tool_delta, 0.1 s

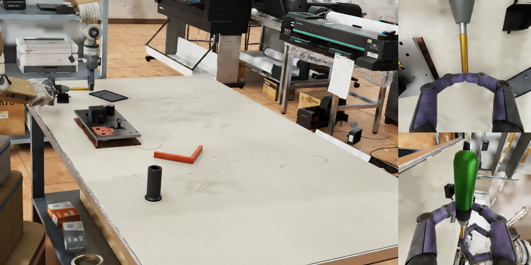R -516 605 2132, -6 15 99, -5 -99 15, 21, tips 0 -21 145, 0 17 145. L -380 613 2176, -1 100 1, -27 -1 96, 0, tips 0 8 129, 0 -6 130. Base. Camera 1457, 3 33 94, 100 -8 0

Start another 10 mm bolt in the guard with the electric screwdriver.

R499501500509500498485t500527487i500465481 L502500500500500500500t500498498i500505497
